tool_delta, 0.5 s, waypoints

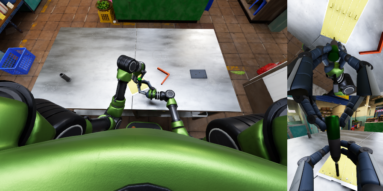R -26 690 363, -73 -1 68, 68 0 73, 23, tips 0 -21 145, 12 20 146, -12 20 147. L -29 629 371, 0 100 0, 74 0 67, 18, tips 0 16 142, 12 -16 144, -12 -22 145. Base. Camera 1577, 0 93 36, 100 0 0

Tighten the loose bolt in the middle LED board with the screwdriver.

R492500501500500500485t500521492i500482493m500481493 L500499507500500500485t500477489i500516493m500526490 B500500500
